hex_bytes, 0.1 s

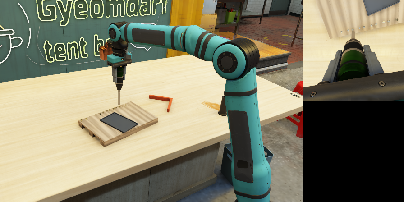R -118 542 1222, 0 100 1, -73 0 -69, 38. Base. Camera 725, 3 47 88, 100 -7 0

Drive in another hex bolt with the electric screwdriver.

80E806800800800800CD5800800800
